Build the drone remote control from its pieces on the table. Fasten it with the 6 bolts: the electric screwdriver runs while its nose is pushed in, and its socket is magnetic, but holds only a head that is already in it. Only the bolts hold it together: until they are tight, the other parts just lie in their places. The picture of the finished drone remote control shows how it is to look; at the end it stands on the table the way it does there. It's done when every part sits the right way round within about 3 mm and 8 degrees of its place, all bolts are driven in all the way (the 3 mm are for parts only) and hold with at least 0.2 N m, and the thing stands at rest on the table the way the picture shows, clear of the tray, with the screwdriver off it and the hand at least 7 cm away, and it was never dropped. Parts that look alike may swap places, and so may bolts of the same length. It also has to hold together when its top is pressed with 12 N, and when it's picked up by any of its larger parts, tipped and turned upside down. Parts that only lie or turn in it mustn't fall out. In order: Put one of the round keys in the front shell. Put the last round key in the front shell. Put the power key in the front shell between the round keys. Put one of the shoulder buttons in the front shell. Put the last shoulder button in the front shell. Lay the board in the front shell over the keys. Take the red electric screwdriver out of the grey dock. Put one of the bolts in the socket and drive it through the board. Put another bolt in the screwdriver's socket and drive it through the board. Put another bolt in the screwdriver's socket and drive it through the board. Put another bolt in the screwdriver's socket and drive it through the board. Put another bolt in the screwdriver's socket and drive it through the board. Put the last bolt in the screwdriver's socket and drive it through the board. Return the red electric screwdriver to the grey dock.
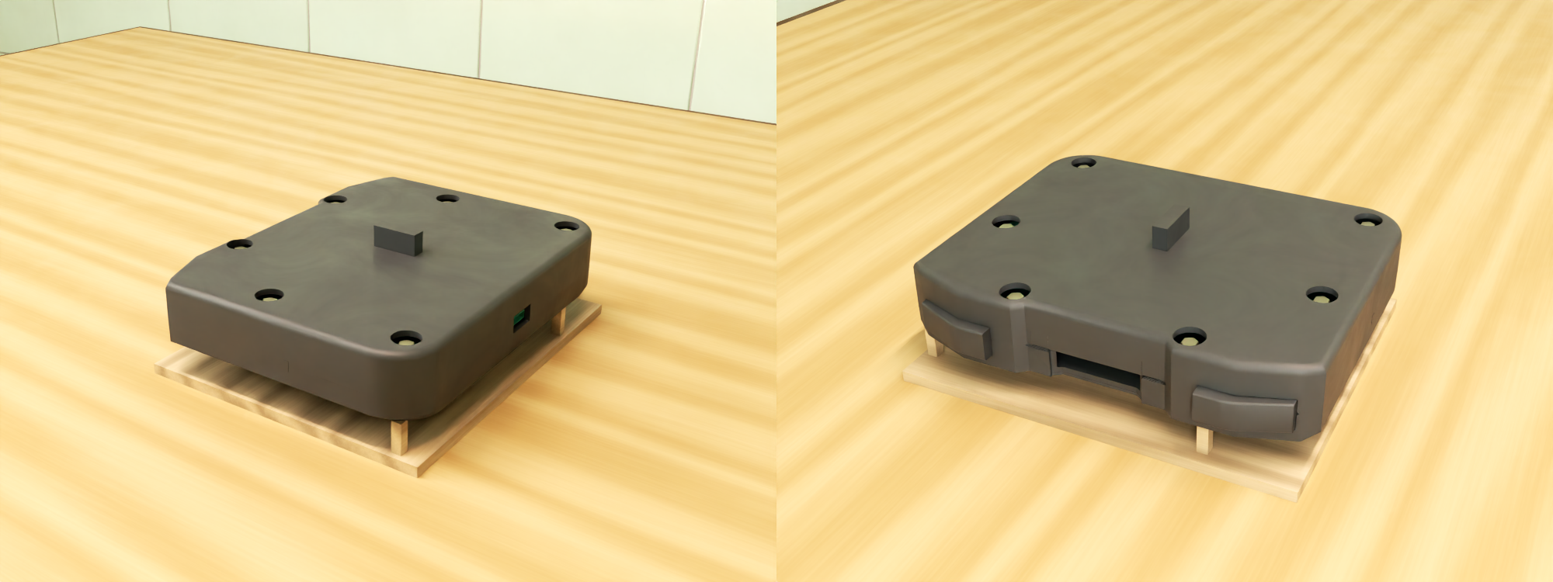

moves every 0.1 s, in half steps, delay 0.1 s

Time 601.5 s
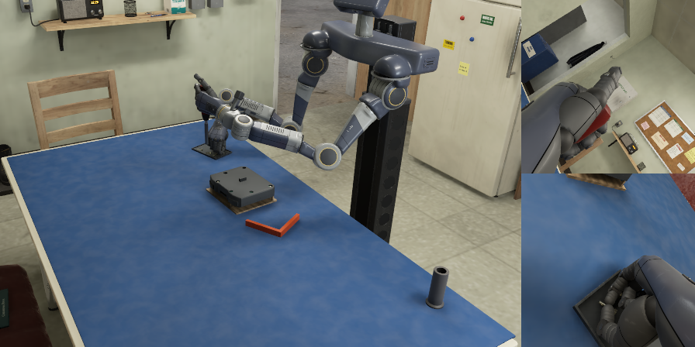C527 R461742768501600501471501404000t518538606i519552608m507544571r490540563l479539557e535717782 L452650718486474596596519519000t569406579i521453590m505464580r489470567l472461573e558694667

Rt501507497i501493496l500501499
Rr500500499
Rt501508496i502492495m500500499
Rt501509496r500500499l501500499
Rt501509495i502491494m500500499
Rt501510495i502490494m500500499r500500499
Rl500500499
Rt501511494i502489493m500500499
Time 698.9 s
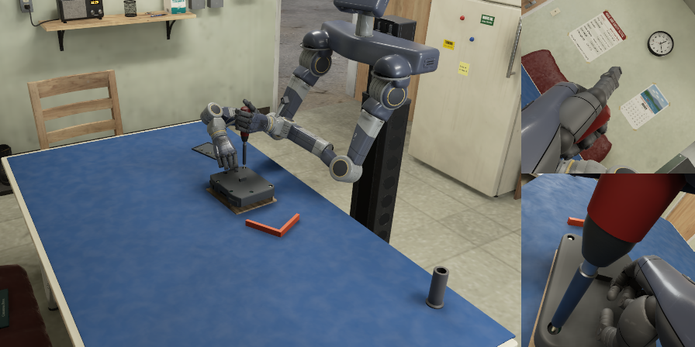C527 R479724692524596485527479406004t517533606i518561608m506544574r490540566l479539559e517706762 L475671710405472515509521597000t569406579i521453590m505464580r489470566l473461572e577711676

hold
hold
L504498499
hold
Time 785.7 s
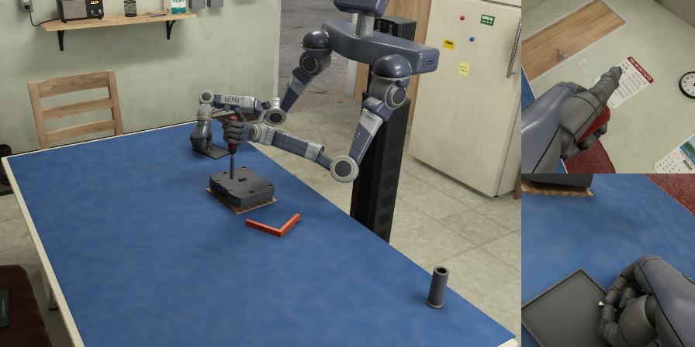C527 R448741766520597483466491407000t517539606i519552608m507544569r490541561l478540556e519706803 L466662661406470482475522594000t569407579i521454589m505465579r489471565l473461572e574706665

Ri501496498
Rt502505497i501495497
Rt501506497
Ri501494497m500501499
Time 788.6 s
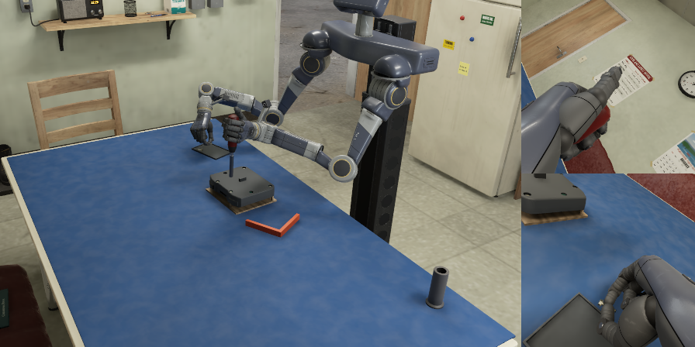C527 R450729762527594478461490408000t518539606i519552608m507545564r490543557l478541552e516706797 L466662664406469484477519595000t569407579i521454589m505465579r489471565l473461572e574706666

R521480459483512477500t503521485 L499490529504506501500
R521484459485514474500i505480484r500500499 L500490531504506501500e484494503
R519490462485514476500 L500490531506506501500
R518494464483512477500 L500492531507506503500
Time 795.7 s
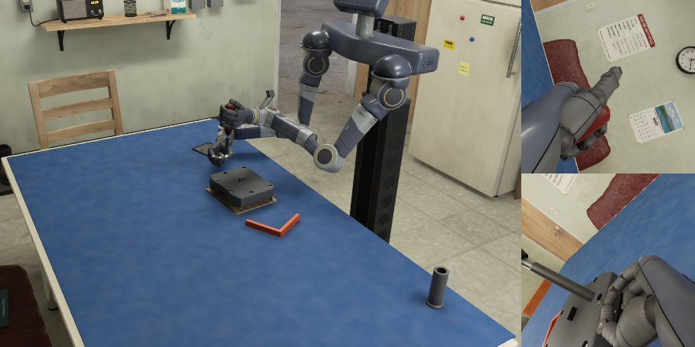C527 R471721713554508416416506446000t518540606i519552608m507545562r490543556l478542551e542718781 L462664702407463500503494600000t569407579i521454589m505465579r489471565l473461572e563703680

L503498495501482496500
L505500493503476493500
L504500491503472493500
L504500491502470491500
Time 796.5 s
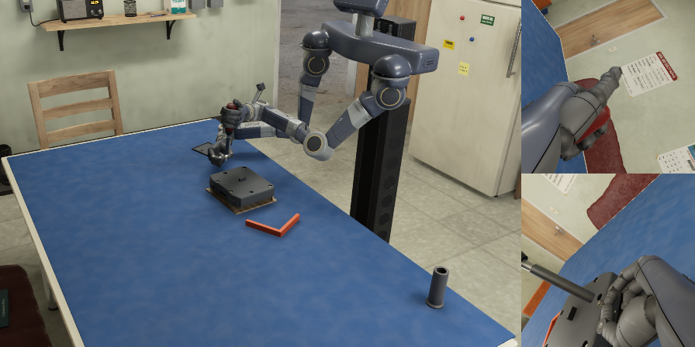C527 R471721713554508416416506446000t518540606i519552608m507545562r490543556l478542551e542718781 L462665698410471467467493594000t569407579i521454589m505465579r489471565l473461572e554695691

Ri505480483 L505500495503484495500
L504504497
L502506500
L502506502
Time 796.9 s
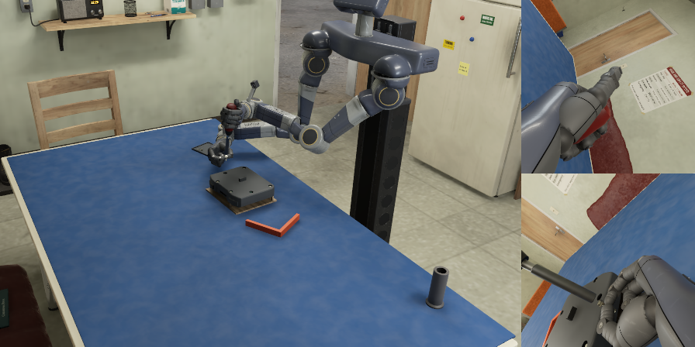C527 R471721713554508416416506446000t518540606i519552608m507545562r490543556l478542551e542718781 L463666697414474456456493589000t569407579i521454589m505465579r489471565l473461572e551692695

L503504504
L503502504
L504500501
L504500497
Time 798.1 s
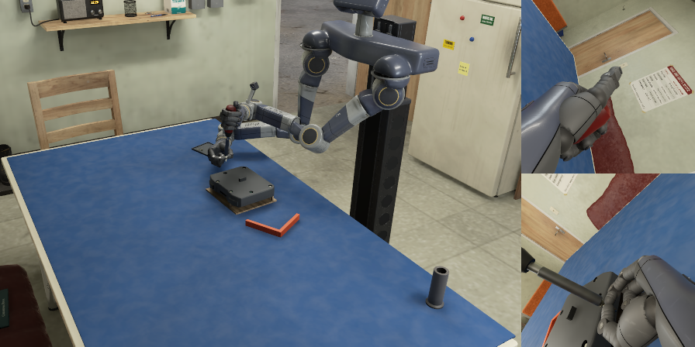C527 R471722713554508416416506446000t517540606i519552608m507545562r490543556l478542551e542718781 L462668698414474456456493590000t569407579i521454589m505465579r489471565l473461572e551692697

L504500497
hold
hold
L504500499
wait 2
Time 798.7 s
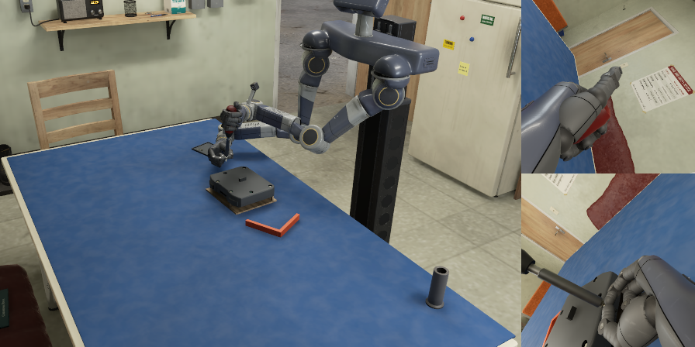C527 R471722713554508416416506446000t516540606i519552608m507545562r490543556l478542551e542718781 L463668697414475456456493590000t569407579i521454589m505465579r489471565l473461572e551692696

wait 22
Rt505520485
hold
hold
hold
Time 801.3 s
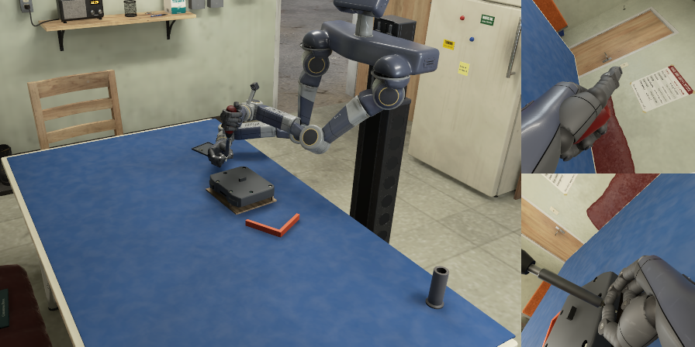C527 R471722713554508416416506446000t516540606i519552608m507545562r490543556l478542551e542718781 L463668697414475456456493590000t569407579i521454589m505465579r489471565l473461572e551692696

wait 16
L504498497
hold
L504498497
L506498497
L506498497
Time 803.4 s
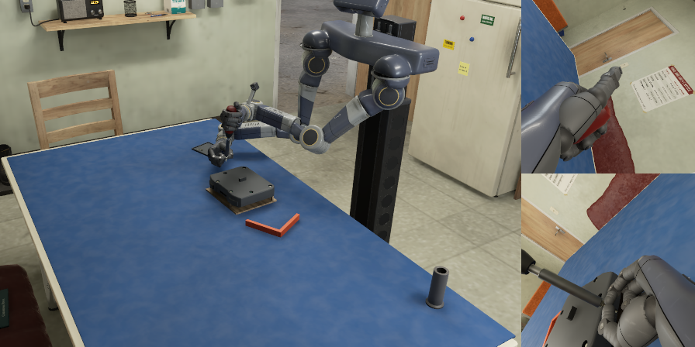C527 R471722713554508416416506446000t517540606i519552608m507545562r490543556l478542551e542718781 L463668697414475456456493590000t569407579i521454589m505465579r489471565l473461572e552692696

hold
L502494500
L502494502
hold
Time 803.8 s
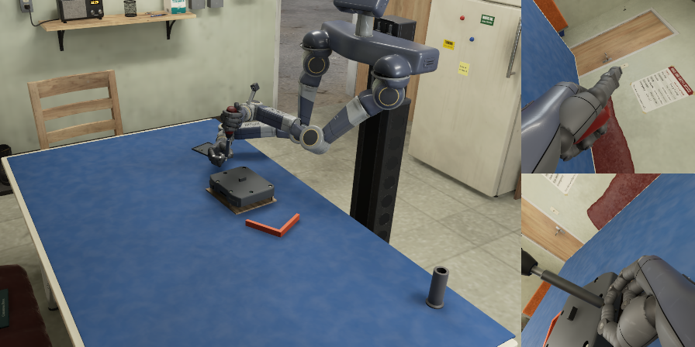C527 R471721713554508416416506446000t517540606i519552608m507545562r490543556l478542551e542718781 L463668697414474456456493590000t569406579i521454589m505465579r489471565l473461572e552692696

hold
hold
hold
hold
L502496500
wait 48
Rt505520486
hold
hold
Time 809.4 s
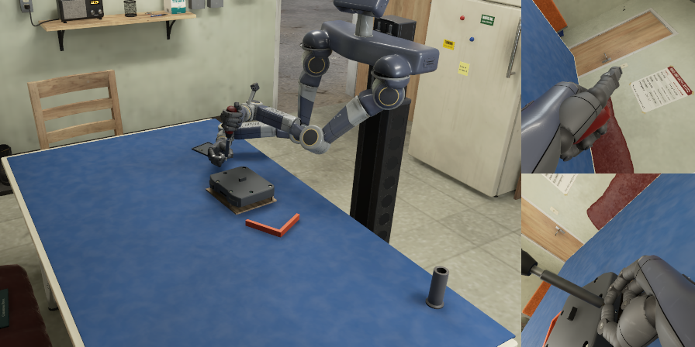C527 R471721713554508416416506446000t517540606i519552608m507545562r490543556l478542551e542718781 L463668697414474456456493590000t569406579i521454589m505465579r489471565l473461572e552692696

hold
hold
hold
hold
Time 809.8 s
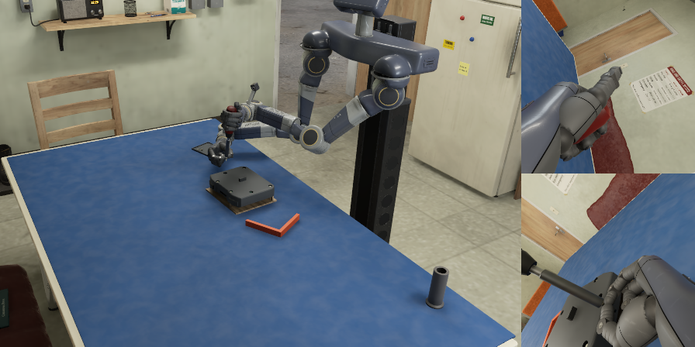C527 R471721713554508416416506446000t518539606i519552608m507545562r490543556l478542551e542718781 L463668697414474456456493590000t569406579i521454589m505465579r489471565l473461572e552692696

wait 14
Rt502514491i503486490
Rt501503498i501496498
Rt500499500i500501500
Rt500497500i500502500
Rt500496500i499504500
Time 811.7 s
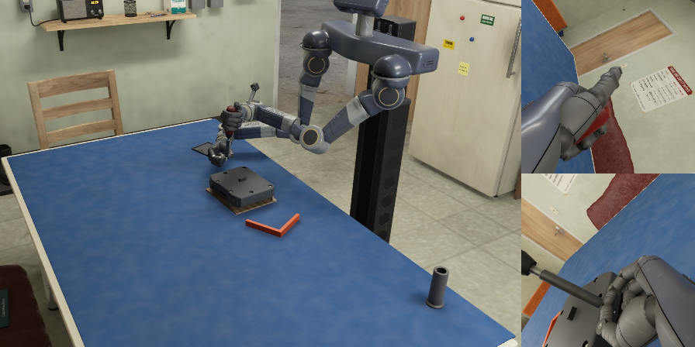C527 R471721713554508416416506446000t518539606i519553608m507545562r490543556l478542551e542718781 L463668697414474456456493590000t569406579i521454589m505465579r489471565l473461572e552692696

Rt500494500i499507500m500500501r500500501l500500501
Rt500494501i499509500m500499505r500499502l501498503
Rt499496500m500499506r500498506l501497505
Rm499500506r500499504l500499504
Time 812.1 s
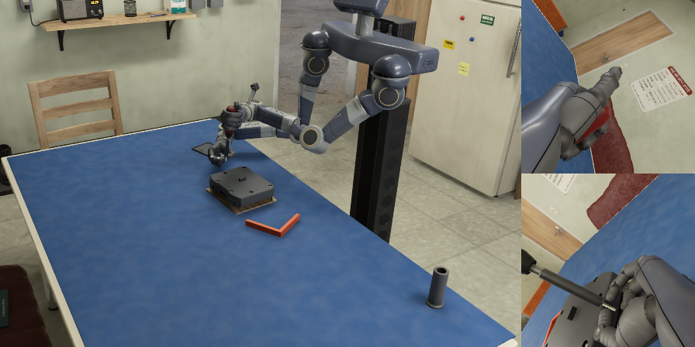C527 R471722713554508416416506446005t518532607i518561608m507544565r490542558l478541553e542718781 L463668697414474456456493590000t569406579i521454589m505465579r489471565l473461572e552692696

Rm499500506l500500503
R502498502m500500505r500500502l500500503 L504494497
R501496506502500500500m500500504l500500502 L505484495500502500500
R500494508506500501500m500500502r500500502 L507476493498508498500e503506475
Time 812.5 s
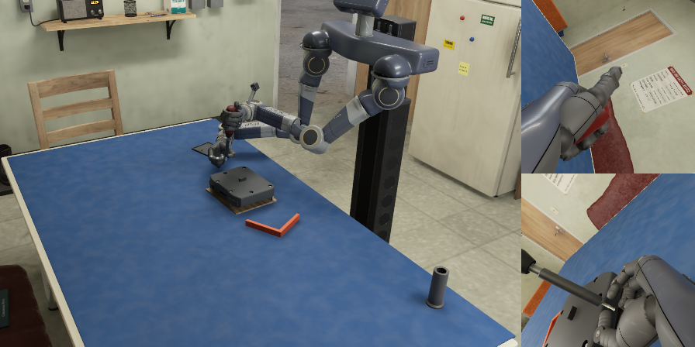C527 R471721713554508416416506446007t517531606i518563608m506544573r490541562l478540558e542718781 L463667697414474456456493590000t569406579i521454589m505465579r489471565l473461572e552692696

R501492504512500500500r500500502l501500501 L509474494496514499500
R504492499516500499500i500499499r500499503l501499501 L509476496496520499500
R507490497518502501500t500504499i500496498m500500499r500499501 L507480497494528499500
R509488494523502502500t501508497i501492496m500500497r500500498l500500498 L508482499491532498500
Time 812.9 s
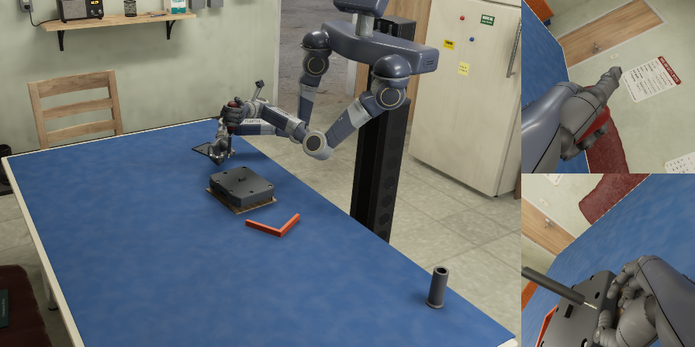C527 R471720714554516417416511447007t517531606i518563608m506544574r490540565l479539559e542718781 L464663697409473468468496595000t569406579i521454589m505465579r489471565l473461572e554695690

R513488492525502501500t502511495i502490495r500500497l501500497 L508484499491534498500
R516490489525502501500t501508497i501492497m500500497r500500497 L506486501492534500500e537524450
R518492488525502503500t499495503i499505504m500499500r500500499l501500500 L504490501492534500500
R516490487523504506500t499493503m500499503r500500502l500500502 L504490501492536500500
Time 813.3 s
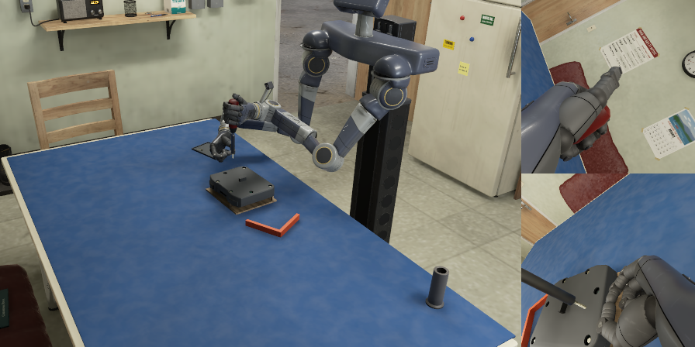C527 R473719712552531421415520452000t519541603i519554604m506544570r490540562l479539557e543718781 L464660698404473494493503600000t569406579i521454589m505465579r489471565l473461572e562702680

R516490487523504506500t499493503i499506503r500501503l500500503 L507490503494536499500r500498495
R516490487523504506500r500500502l500500502 L507490503494536499500
R517490485524504508500t500499501m500501501r500500502 L505492503494536499500m500499493
R519490484524506508500m500501501 L504492501494536499500e538508464
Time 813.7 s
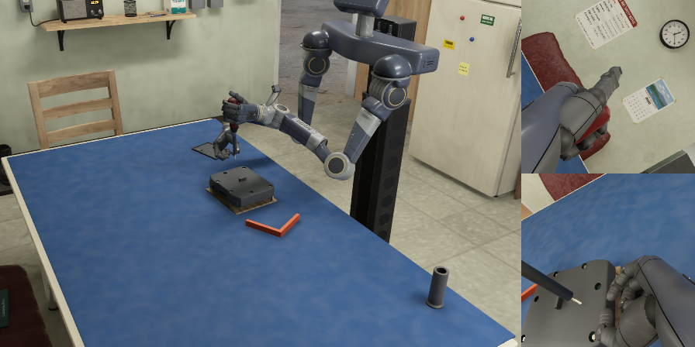C527 R476718710548547426412524459003t517533606i518560608m506543573r490541565l479539559e543718781 L465658700406473521520509598000t569406579i521454589m505465579r489471565l473461572e571706672

R520492486522506508500 L505494503496536499500
R518494486522506510500 L505496503496536499500
R517496485522508510500 L505496505496536499500
R517494485522508510500 L505496505496536499500
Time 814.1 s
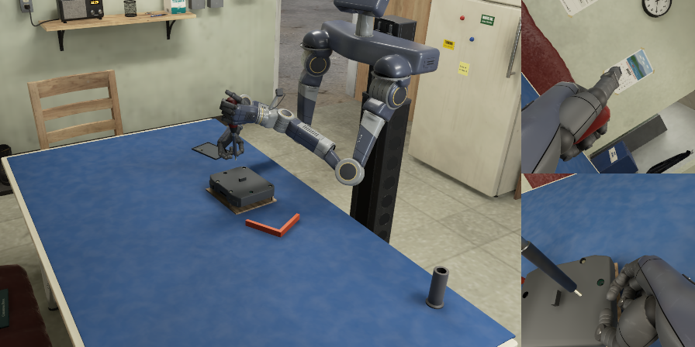C527 R479717707541563433409525468004t517533607i518561608m506544574r490540566l479539559e543718781 L466658701415475547545512588000t569406579i521454589m505465579r489471565l473461572e579708665

R520496486521510512500 L503496506496536501500e517490460
R520496486521510514500 L503496506496538503500
R519496484521510512500 L503498504496538501500
R519496482521512512500 L503500506498536500500
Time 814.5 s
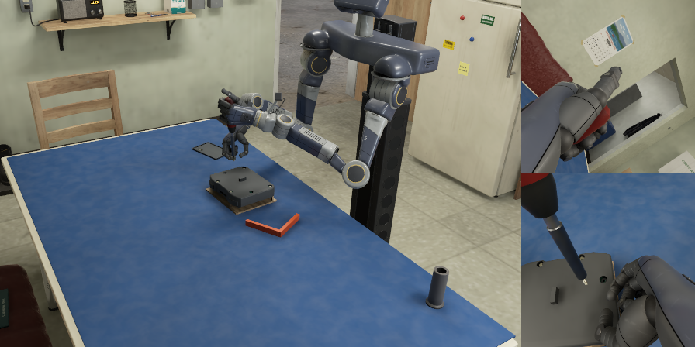C527 R483717704530576442405521478004t517533607i518561608m506544574r490540566l479539559e543718780 L467657704432475569568514572000t569406579i521454589m505465579r489471565l473461572e583707658

R521498482519514515500 L501502506498536502500
R521500484519514515500 L502504510496536503500m500499493
R522502486519516515500e485498495 L502506512496536503500l500500497
R519504484519516515500 L502508510499536504500r499498495
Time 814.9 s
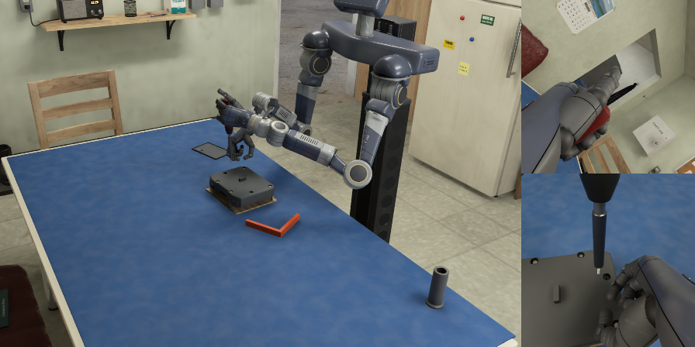C527 R486718700516586452401513491004t517533607i518561608m506544574r490540566l479539559e542718778 L468658706453475585584516551000t569406579i521454589m505465579r489471564l473461572e583704654

R518508486517516515500 L502514510499532504500
R516512487515516514500 L503518507499528504500
R515516491512514510500 L505522505499524504500
R511520494507510507500 L505526505499518504500
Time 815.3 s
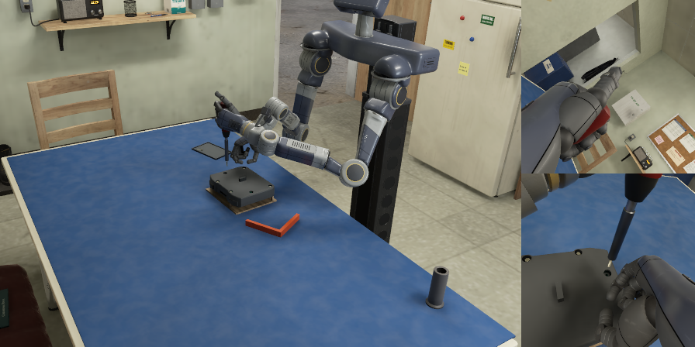C527 R489720697501592462400503505004t517533607i518561608m506544574r490540566l479539559e539717776 L469662708475474593593519530000t569406579i521454589m505465579r489471564l473462572e580704656

R506524497503504506500 L505526503i500502495
R504522499 L502520502498504500500
R502510502500500500500 L502510502r500498495
Lm500499493
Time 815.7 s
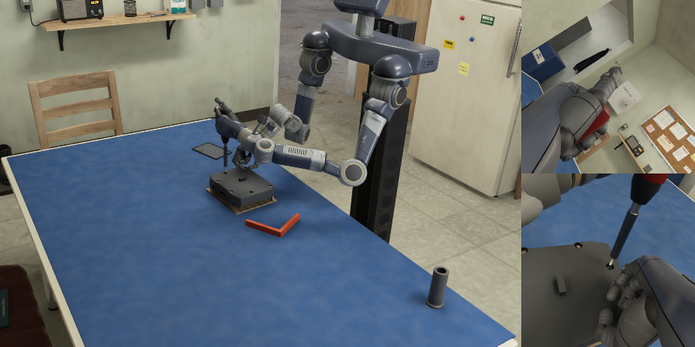C527 R490725697497593464400500508004t517533607i518561608m506544574r490540566l479539559e541718777 L469668708482474595595520524000t569406579i521454589m505465579r489471564l473462572e579705658

hold
Ll500500497
hold
hold
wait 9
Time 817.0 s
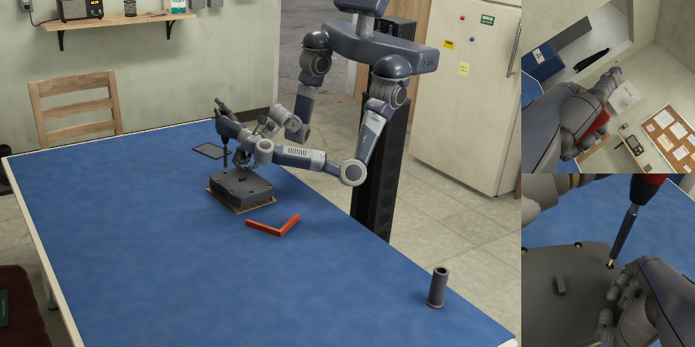C527 R489725697497593464400500508004t517533607i518561608m506544574r490540566l479539559e541718777 L469668708482474595595520524000t569406579i521454589m505466578r489471564l473462572e579705658

hold
hold
hold
hold
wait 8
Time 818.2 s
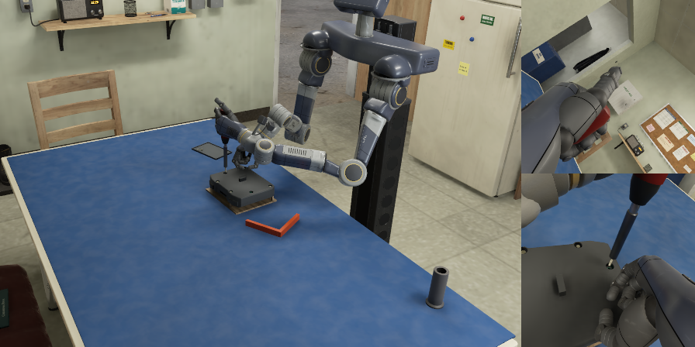C527 R489725697497593464400500508004t517533607i518561608m506544574r490540566l479539559e541718777 L469668708482474595595520524000t569406579i521454589m505466578r489471564l473462572e579705658

hold
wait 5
L502502502
L503506504
L501510504
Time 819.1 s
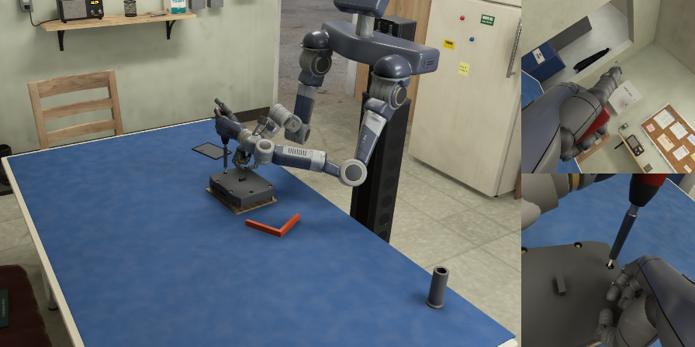C527 R489725697497593464400500508004t517533607i518561608m506544574r490540566l479539559e541718777 L469669708482474595595520524000t569406579i521454589m505466578r489471564l473462572e579705658

L500510502
L500506500
L500504500
L502502502
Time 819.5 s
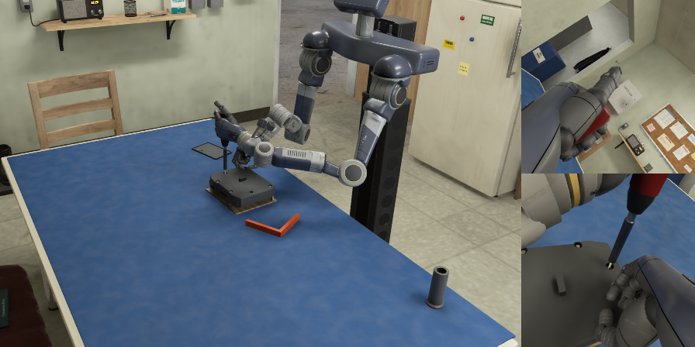C527 R489725697497593464400500508004t517533607i518561608m506544574r490540566l479539559e541718777 L469671708482474595595520524000t569406579i521454589m505466578r489471564l473462572e579706659

L503502504e500506512
hold
hold
hold
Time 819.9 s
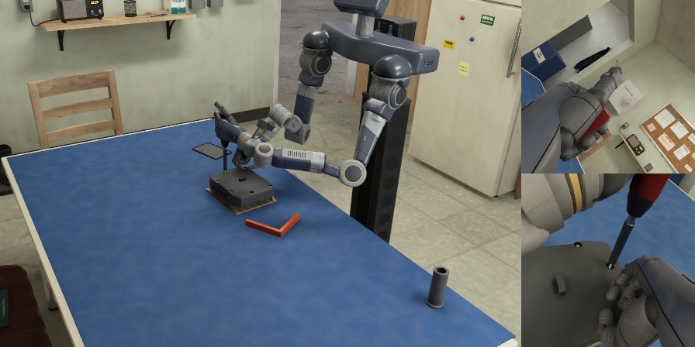C527 R489725697497593464400500508004t517533607i518561608m506544574r490540566l479539559e541718777 L469672709482474595595520524000t569406579i521454589m505466578r489471564l473462572e579707661

R502500500
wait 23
L502500502
L502504502
L502506502
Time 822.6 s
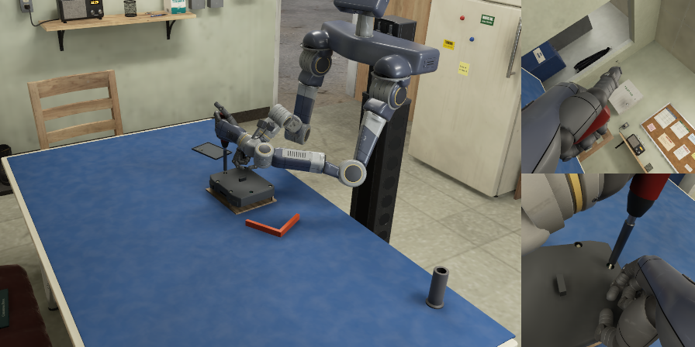C527 R489725697497593464400500508004t517533607i518561608m506544574r490540566l479539559e541718777 L469672709482474595595520524000t569406579i521454589m505466578r489471564l473462572e579707661

L502508502
L502510502
L500510502
L500510502
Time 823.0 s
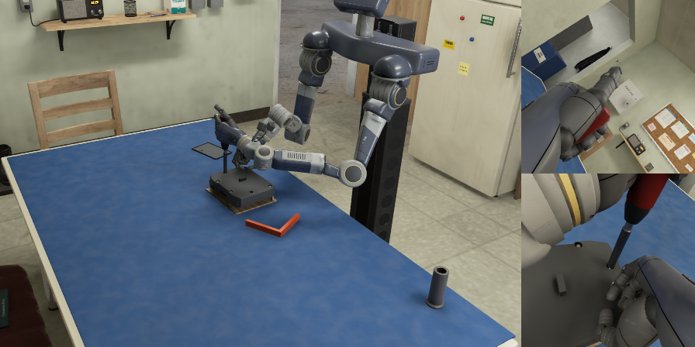C527 R489725697497593464400500508004t517533607i518561608m506544574r490540566l479539559e541718777 L469675709482474595595520524000t569406579i521454589m505466578r489471564l473462572e580707662

L502510502
L502512502
L500512500
hold
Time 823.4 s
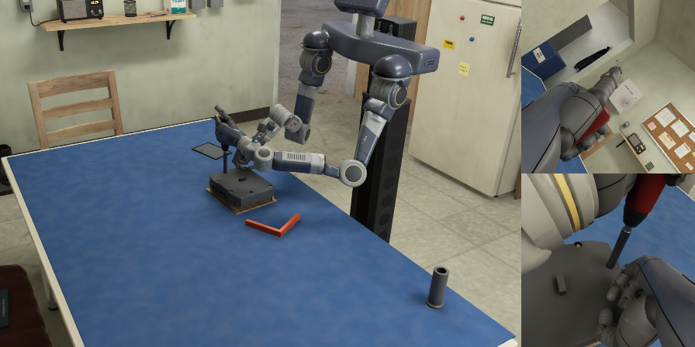C527 R490725697497593464400500508004t517533607i518561608m506544574r490540566l479539559e541718777 L469675709482475595595521524000t569406579i521454589m505466578r489471564l473462572e580707663

L500510498
hold
hold
L500508500
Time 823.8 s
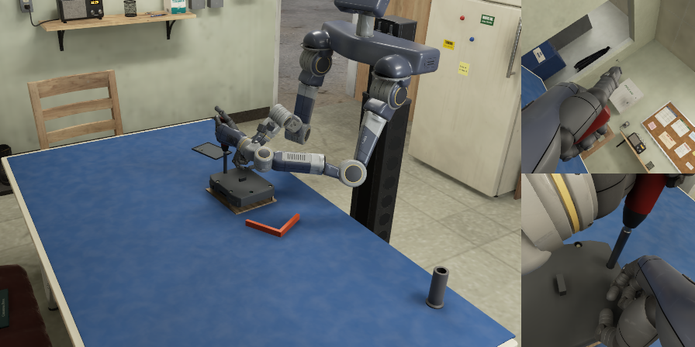C527 R490725697497593464400500508004t517533607i518561608m506544574r490540566l479539559e541718777 L469676709482475595595521524000t569406579i521454589m505466578r489471564l473462572e580707663

hold
hold
hold
L500510498
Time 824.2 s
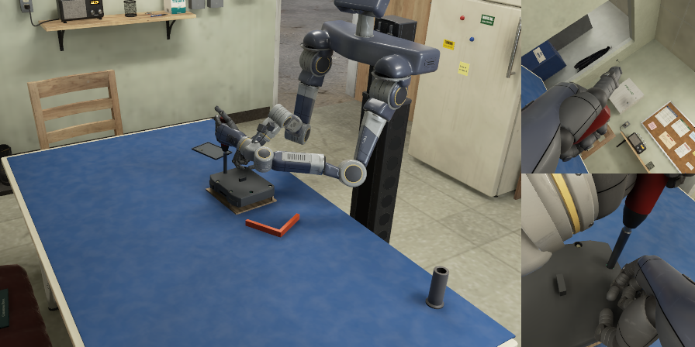C527 R489725697497593464400500508004t517533607i518561608m506544574r490540566l479539559e541718777 L469676709482475595595521524000t569406579i521454589m505466578r489471564l473462572e580708663

L502510498
hold
hold
hold
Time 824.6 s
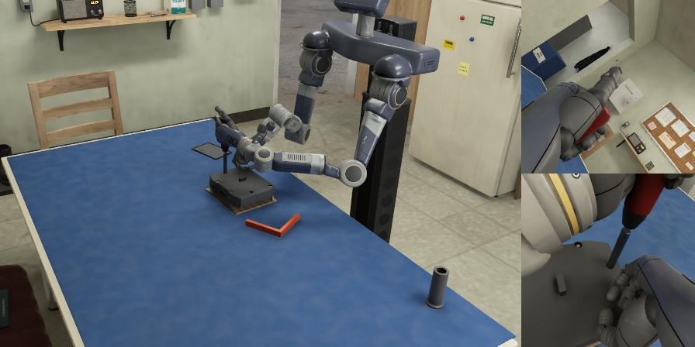C527 R489725697497593464400500508004t517533607i518561608m506544574r490540566l479539559e541718777 L469676709482475595595521524000t569406579i521454589m505466578r489471564l473462572e580708663

L500510500
hold
L500510500
hold
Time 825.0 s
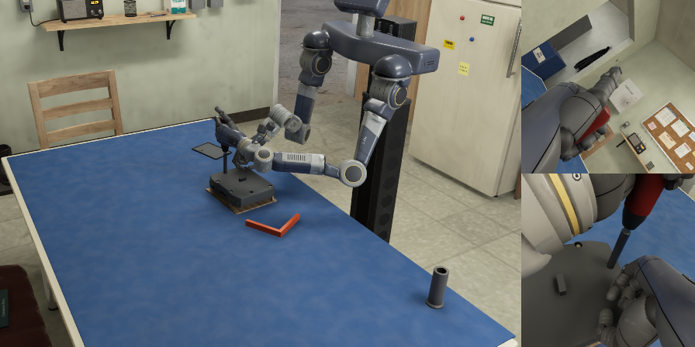C527 R490725697497593464400500508004t517533607i518561608m506544574r490540566l479539559e541718777 L469676709482475595595521524000t569406579i521454589m505466578r489471564l473462572e580708663

L500510498
hold
L500510498
hold
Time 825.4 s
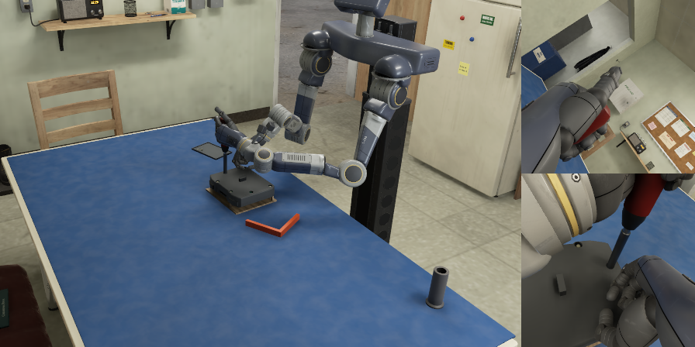C527 R490725697497593464400500508004t517533607i518561608m506544574r490540566l479539559e541718777 L469676709482475595595521524000t569406579i521454589m505466578r489471564l473462572e580708663

L500512500
hold
hold
hold
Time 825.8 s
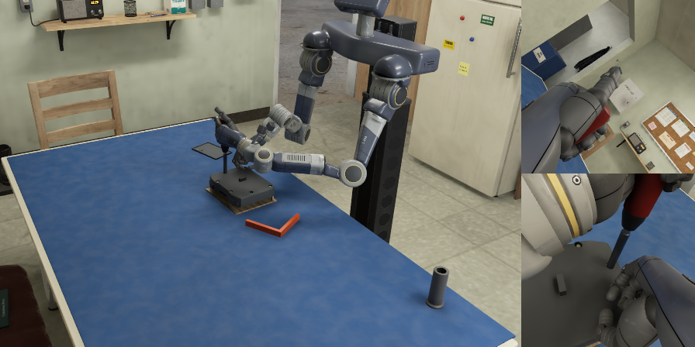C527 R490725697497593464400500508004t517533607i518561608m506544574r490540566l479539559e541718777 L469677709482475595595521524000t569406579i521454589m505466578r489471564l473462572e580708663

hold
L502510500
hold
hold
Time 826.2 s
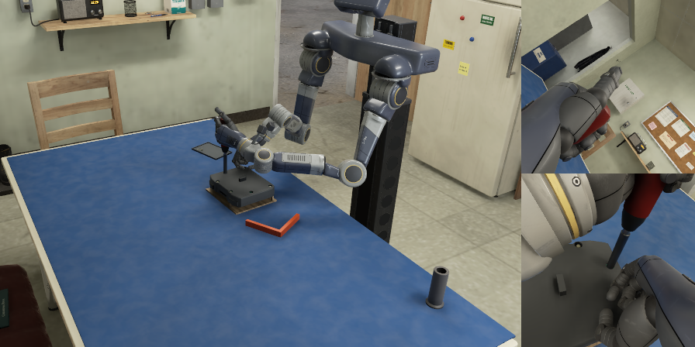C527 R489725697497593464400500508004t517533607i518561608m506544574r490540566l479539559e541718777 L469677709482475595595521524000t569406579i521454589m505466578r489471564l473462572e580708663

hold
hold
hold
hold
